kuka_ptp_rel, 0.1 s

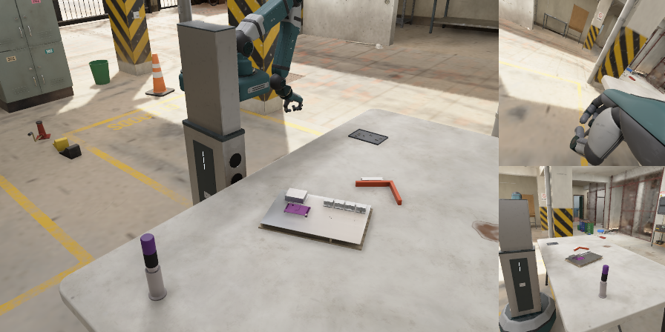R joints -1 58 143 -61 28, 414 37 48, 11 29 -95, 94 -35 0, 2, tips 18 34 106, 18 59 108, 6 44 74. Torso joints 716. Base. Camera -1030 -1285 815, 58 66 -48, 74 -67 -4

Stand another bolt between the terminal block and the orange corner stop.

PTP_REL {A1 0.16, A2 0.02, A3 -0.08, A4 0.08, A5 -0.11}
SET_base({forward 1.4, left 0.0, turn_left -0.04})
